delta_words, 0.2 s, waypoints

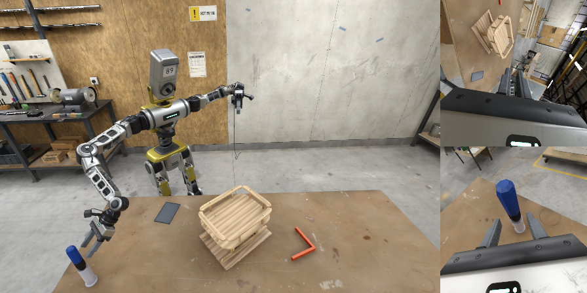R -563 763 514, -56 61 -57, -71 0 70, 54. L 91 455 1179, -8 42 -90, -3 -91 -42, 13. Base. Camera 944, -2 51 86, 100 4 0

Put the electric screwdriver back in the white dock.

R right 12 up 57 away 11 tipaway 0 L near 1 B500500500
